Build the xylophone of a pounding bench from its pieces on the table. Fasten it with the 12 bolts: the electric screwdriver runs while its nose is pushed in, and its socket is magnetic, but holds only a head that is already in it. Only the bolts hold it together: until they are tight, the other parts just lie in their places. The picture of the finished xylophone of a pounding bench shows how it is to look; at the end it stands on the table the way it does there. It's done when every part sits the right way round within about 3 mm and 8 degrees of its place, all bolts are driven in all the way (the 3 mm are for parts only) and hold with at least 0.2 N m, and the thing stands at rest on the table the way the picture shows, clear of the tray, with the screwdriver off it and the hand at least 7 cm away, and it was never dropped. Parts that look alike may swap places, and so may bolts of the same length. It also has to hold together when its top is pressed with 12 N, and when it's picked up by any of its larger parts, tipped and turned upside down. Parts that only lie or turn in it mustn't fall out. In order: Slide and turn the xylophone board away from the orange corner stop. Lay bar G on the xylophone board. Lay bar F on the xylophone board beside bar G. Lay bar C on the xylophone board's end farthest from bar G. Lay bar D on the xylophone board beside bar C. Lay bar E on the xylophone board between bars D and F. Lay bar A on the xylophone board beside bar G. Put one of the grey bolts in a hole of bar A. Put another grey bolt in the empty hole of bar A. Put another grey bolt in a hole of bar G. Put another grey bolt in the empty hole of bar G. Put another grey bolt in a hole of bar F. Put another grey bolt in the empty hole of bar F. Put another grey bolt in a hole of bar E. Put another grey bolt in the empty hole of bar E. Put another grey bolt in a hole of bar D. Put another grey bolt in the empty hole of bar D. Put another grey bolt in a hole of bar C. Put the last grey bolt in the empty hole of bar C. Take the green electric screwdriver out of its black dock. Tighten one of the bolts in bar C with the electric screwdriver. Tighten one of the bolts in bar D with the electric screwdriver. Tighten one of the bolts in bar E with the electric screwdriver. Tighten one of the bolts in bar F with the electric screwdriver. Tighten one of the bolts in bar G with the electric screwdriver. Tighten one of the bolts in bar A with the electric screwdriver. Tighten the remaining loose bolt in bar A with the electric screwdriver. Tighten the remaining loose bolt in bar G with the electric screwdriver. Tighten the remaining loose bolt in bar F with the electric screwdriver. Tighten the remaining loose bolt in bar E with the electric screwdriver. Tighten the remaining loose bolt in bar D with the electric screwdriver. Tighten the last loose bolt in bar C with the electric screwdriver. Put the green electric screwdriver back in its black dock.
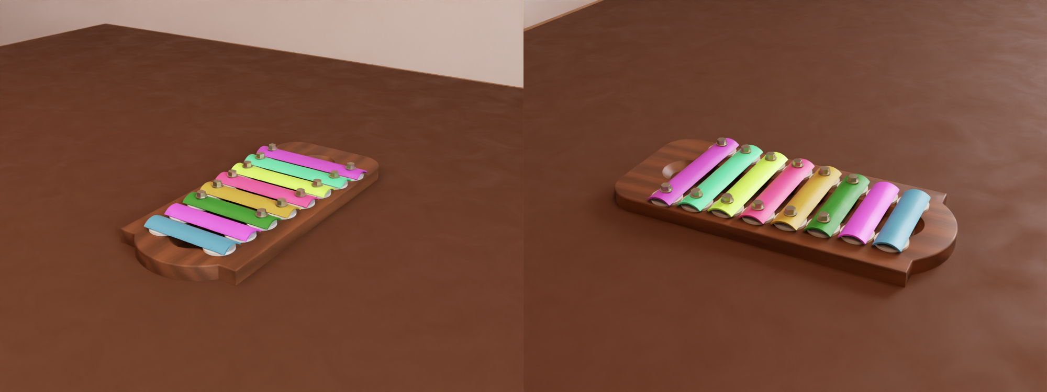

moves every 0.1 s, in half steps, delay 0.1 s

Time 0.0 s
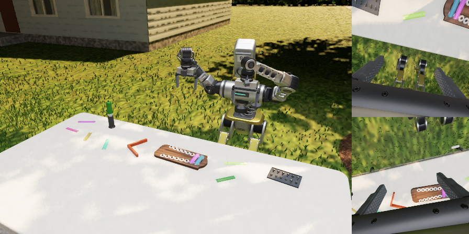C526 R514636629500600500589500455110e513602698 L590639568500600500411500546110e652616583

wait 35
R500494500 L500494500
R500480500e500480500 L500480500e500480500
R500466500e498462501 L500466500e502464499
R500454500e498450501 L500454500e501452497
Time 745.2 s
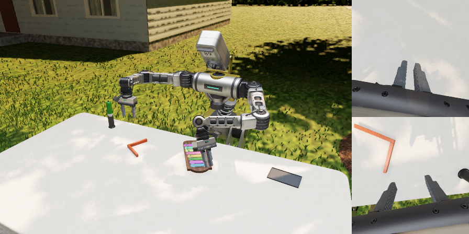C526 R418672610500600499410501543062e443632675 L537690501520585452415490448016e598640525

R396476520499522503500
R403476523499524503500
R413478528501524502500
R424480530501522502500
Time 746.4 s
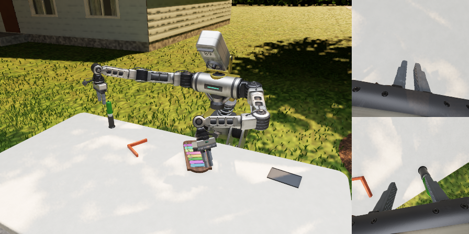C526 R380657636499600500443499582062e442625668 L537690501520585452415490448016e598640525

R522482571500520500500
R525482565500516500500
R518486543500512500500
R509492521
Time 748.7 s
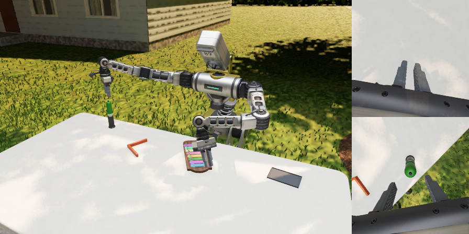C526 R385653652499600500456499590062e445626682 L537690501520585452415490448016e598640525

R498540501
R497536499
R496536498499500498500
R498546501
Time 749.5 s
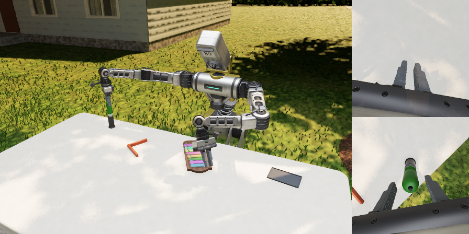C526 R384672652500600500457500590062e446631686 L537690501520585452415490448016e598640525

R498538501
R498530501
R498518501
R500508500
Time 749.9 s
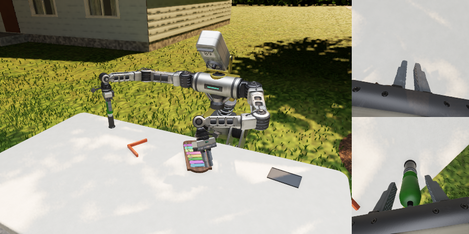C526 R384680652500600500457500590062e446631687 L537690501520585452415490448016e598640525

hold
hold
R500498500500500500460
R500498500500500500460
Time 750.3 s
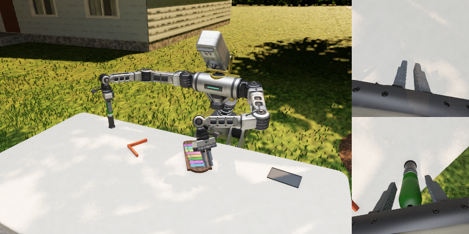C526 R384680652500600500457500590059e446632687 L537690501520585452415490448016e598640525

R500500500500500500460
R498500501500500500490
R498500501500500500490
R498500501501500502490
hold
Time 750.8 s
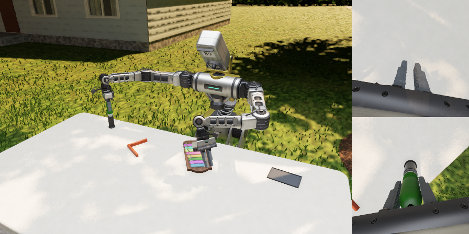C526 R384680652500600500457500590036e446632687 L537690501520585452415490448016e598640525

hold
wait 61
R499494503 L498500501500496504500
R501486502 L498500504501488509500
R500470500 L497504509504468521500
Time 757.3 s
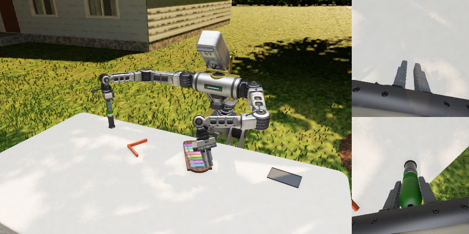C526 R384679652500600500457500590036e447631687 L536690502519586453418488444016e598641525

R499452498500500500500 L494510513507448536484
R500440496 L494514516511432546500
R502434496 L491514520513422549500
R503434498e496482486 L490512521515416545500
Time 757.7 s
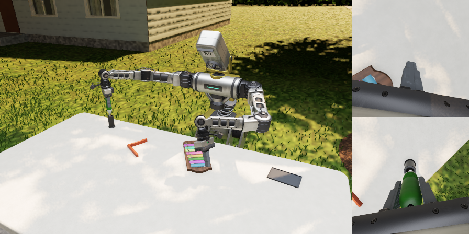C526 R384669652500600500457500590036e446630685 L535693505511593465452474416000e601646525

R504440500 L490512521519414540500
R502454499 L491512520521414536500
R500470500 L493512522525412534500
R504474495500498500500 L491510520527412530500
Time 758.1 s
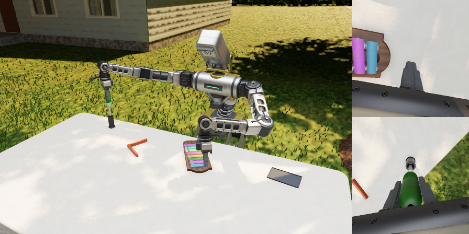C526 R384658652500600500457500590036e445627682 L533695510500599483521484404000e604652527

R511474488500496500500 L491508520530412524500
R525484469500490500500 L491508520534410519500
R541496449500482500500 L490508521536410515500e508536512
R554502436500476500500e503504508 L490510521538412511500
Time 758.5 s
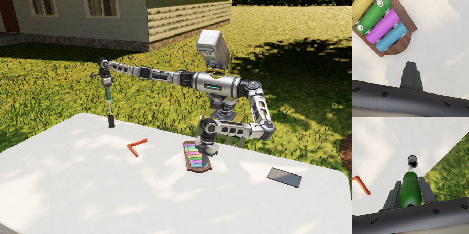C526 R388654647499600500452500587036e445627682 L530697514487599502579512439000e606659529

R563502428500472500500 L490510521540414507500
R566502426499472498500 L489506519543414503500
R566504429501472497500 L487508520547414498500
R566506433500472500500 L489508519549416495500
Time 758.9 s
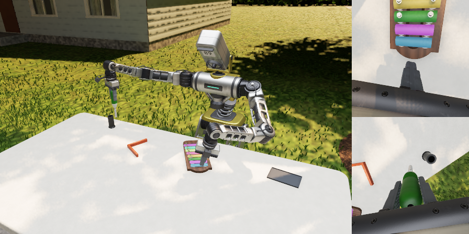C526 R401655632499600500435499576036e445628682 L528699518475594521597524507000e607665532

R571506437500472500500 L491508520548422490500
R573502440499472498500 L494508516543436489500
R575498439499472498500e494494480 L493510512535450492500
R579498442499472498500 L497518507520470494500e502522511
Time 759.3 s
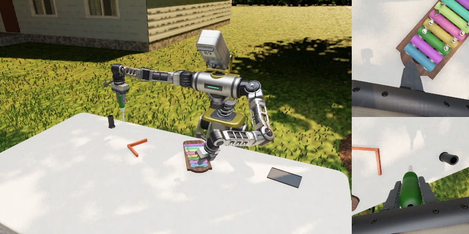C526 R417656618499600500420499560036e444628679 L526701522465587536579506561000e608669535

R583500444500472500500e494496473 L500526504508488497500
R582500447500474500500 L500524500
R581498448500474500500 L501514497
R584504453501472497500 L500510500
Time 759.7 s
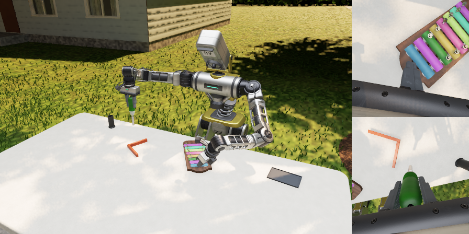C526 R435656606499600500409499542036e442627671 L526705522463585538572500569000e608672536

R588504455499472498500
R590504458500472500500e497494454
R588506460500472500500
R585504462500472500500e500484448
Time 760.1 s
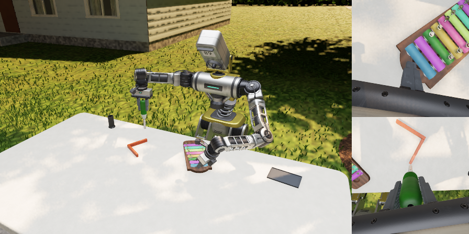C526 R454658596499600500402499521036e441627661 L526706523463585538573500569000e608674536

R585500466499474498500
R591502465500474500500
R596506461502472499500e510488424
R598506467502472499500
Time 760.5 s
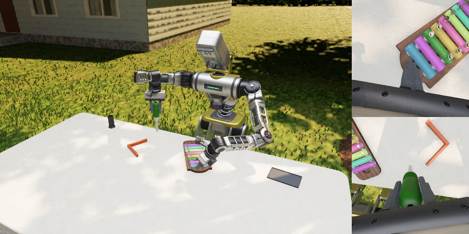C526 R474659588499600500400499501036e442624646 L525706523463585538573500569000e608673536

R598504475499472498500e518480429
R600504478499472498500e524470427
R600508478500474500500
R595506481500474500500
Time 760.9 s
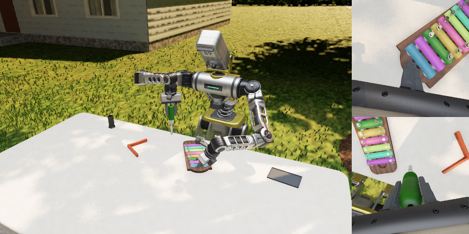C526 R496661582499600501402500479036e448619629 L526706522463585538573500569000e608672536

R584502486499478498500
R557502492499486498500
R529506493500492500500
R511508495 L500500500
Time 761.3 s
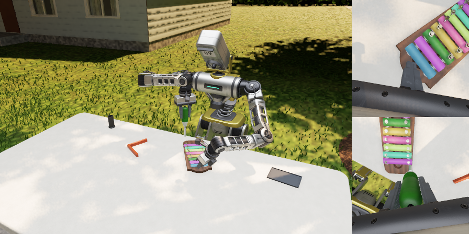C526 R512662579499600500406500466036e454618618 L526706522463585538573500569000e608672536

R502506496
R499502498
hold
hold
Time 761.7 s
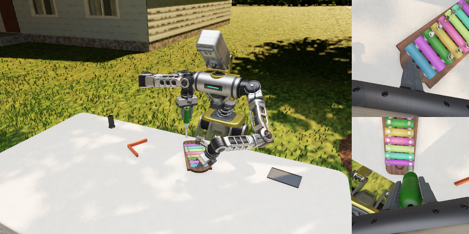C526 R512664579499600500406500465036e454619618 L526706522463585538573500569000e608672536

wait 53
R500504500 L500502500
R498518501 L501506502
R498526501 L501510502
R498524501 L501512502
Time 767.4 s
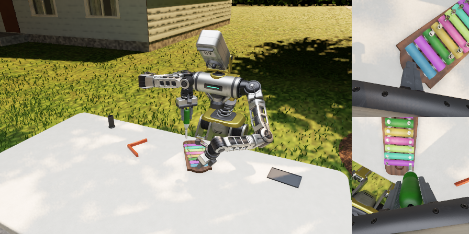C526 R512666579499600500406500465036e453621618 L526707523463585538573500569000e608673537

R498516501499500498500 L501510502
L500508500
R500500500
hold
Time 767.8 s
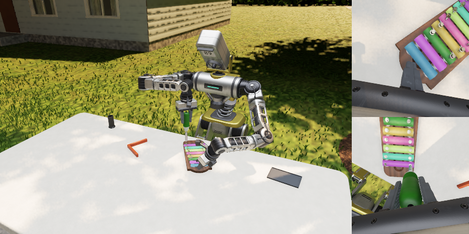C526 R512669579500600500406500465036e453622619 L526708523463585538573501569000e608673537

hold
hold
hold
hold
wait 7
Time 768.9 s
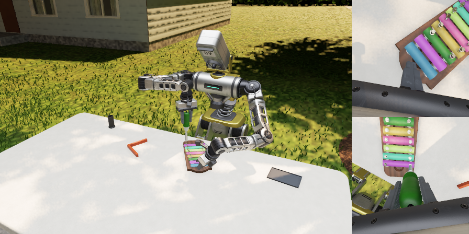C526 R512669579500600500406500465036e453623619 L526708523463585538573500569000e608673537

hold
hold
hold
hold
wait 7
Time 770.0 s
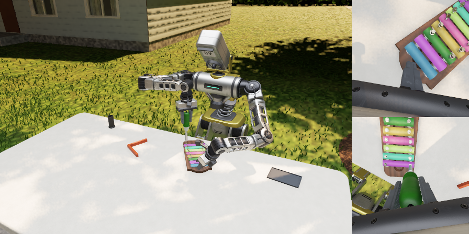C526 R512669579500600500406500465036e453623619 L526708523463585538573500569000e608673537

hold
hold
hold
hold
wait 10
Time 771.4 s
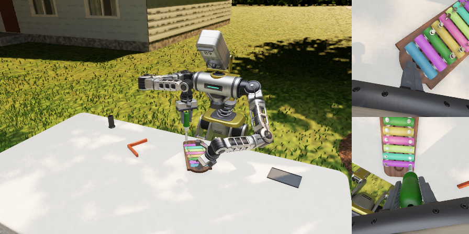C526 R512669579500600500406500465036e453623619 L526708523463585538573500569000e608673537

hold
hold
hold
hold
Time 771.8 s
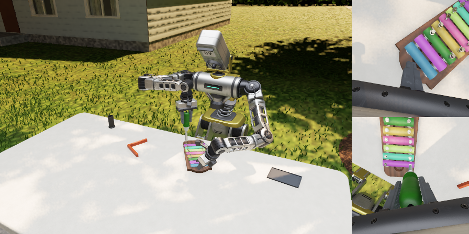C526 R512669579500600500406500465036e453623619 L526708523463585538573500569000e608673537

hold
hold
hold
hold
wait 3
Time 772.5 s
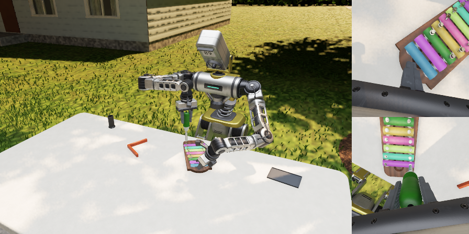C526 R512669579500600500406500465036e453623619 L526708523463585538573500569000e608673537

hold
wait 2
R500502500
R502508499
R502512499
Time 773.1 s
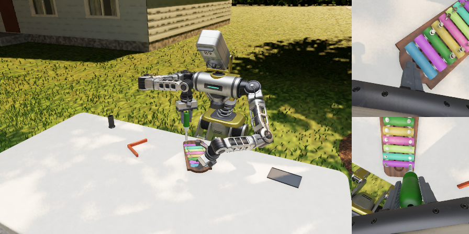C526 R512670579500600500406500465036e453623619 L526708523463585538573501569000e608673537

R500510500e500498500
R500508500 Le498506501
R499506498
R499504498
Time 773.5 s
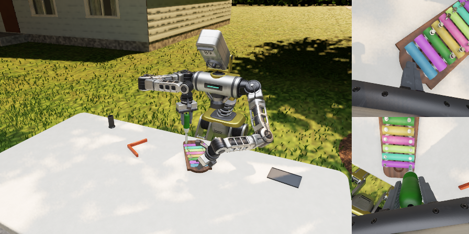C526 R512673579500600500406500465036e453624619 L526708523463585538573501569000e608673537

R499500498
R500502500
R500504500
hold
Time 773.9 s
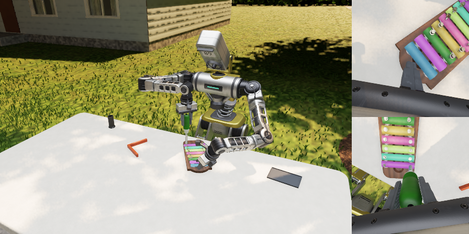C526 R512673579500600500406500465036e453624619 L526708523463585538573501569000e608673537

R500502500
R497504499
R496504500
hold
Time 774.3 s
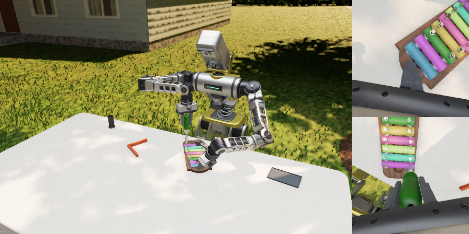C526 R512674579501600500406500465036e452625619 L526708523463585538573501569000e608673537

R496502500
hold
hold
hold
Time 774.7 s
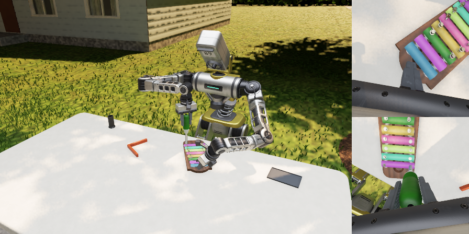C526 R512673579501600500406501465036e452625619 L526708523463585538573501569000e608673537

hold
hold
hold
hold
hold
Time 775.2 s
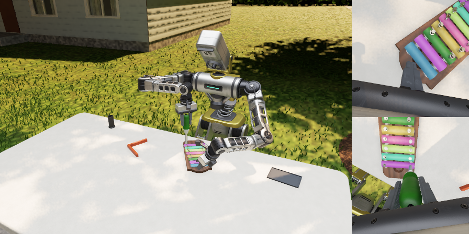C526 R512673579501600500406501465036e452625619 L526708523463585538573501569000e608673537

hold
hold
hold
hold
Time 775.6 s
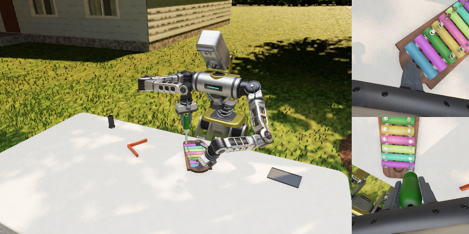C526 R512673579501600500406501465036e452625619 L526708523463585538573501569000e608673537

hold
hold
hold
hold
hold
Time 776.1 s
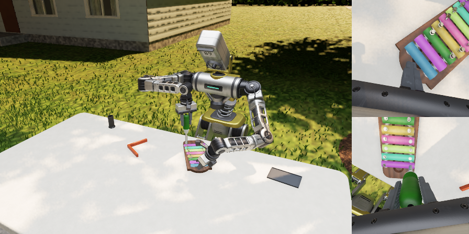C526 R512673579501600500406501465036e452625619 L526708523463585538573501569000e608673537

hold
hold
hold
hold
hold
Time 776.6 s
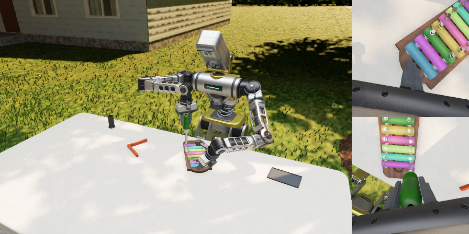C526 R512673579501600500406501465036e452625619 L526708523463585538573501569000e608673537

hold
hold
hold
hold
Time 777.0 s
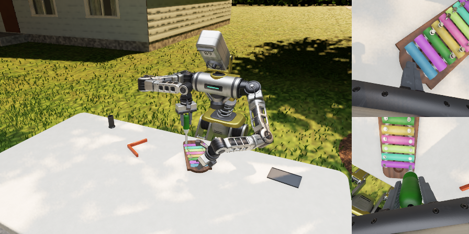C526 R512673579501600500406501465036e452625619 L526708523463585538573501569000e608673537

hold
hold
hold
hold
hold
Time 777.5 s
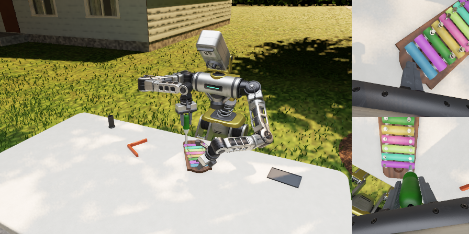C526 R512673579501600500406501465036e452625619 L526708523463585538573501569000e608673537

hold
hold
hold
hold
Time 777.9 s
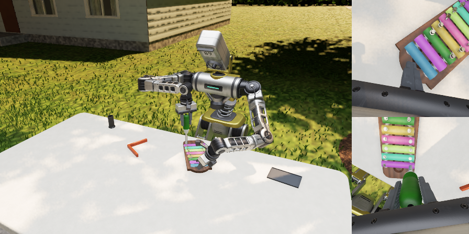C526 R512673579501600500406501465036e452625619 L526708523463585538573501569000e608673537

hold
R497500499
R497490499
R498480497501496502500
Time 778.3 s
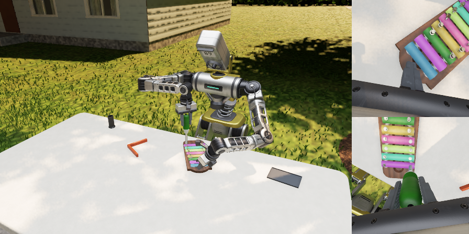C526 R512673579500600500406500465036e452624619 L526708523463585538573501569000e608673537

R501474497500488500500
R502480499500474500500
R502490499500456500500
R503496498500450500500
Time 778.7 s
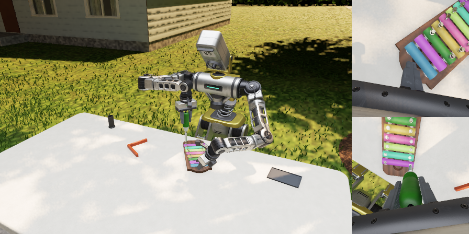C526 R512669579500600500413500451036e453623619 L526708523463585538573501569000e608673537

R502498499500460500500
R502498499500478500500
R500498500500492500500
hold
